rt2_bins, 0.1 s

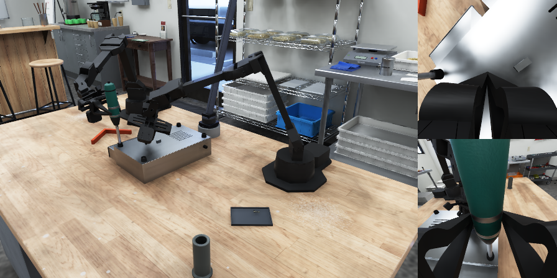R 425 -40 211, -10 95 -31, 99 10 -4, 37. L 351 27 89, -2 -42 -91, -68 67 -30, 0. Camera 943 953 587, -64 -65 -41, -71 71 -2

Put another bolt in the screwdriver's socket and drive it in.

0 128 128 128 128 128 128 151 128 128 128 128 128 128 255
